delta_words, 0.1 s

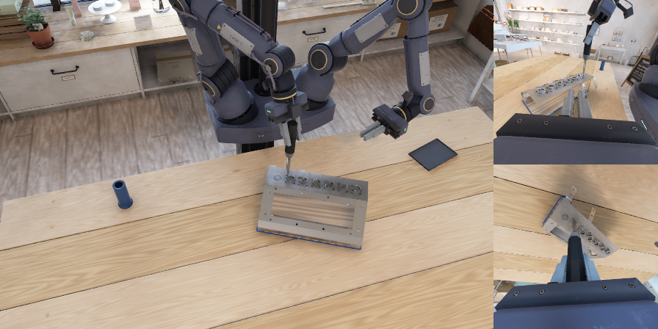R 124 815 826, 21 93 -31, 83 0 56, 28. L 365 901 928, -85 16 -50, -50 -1 86, 7. Base. Camera 1092, 0 75 67, 100 1 0

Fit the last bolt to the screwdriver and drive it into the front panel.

R down 3 close 28 L tipaway 0 open 1 B500500500
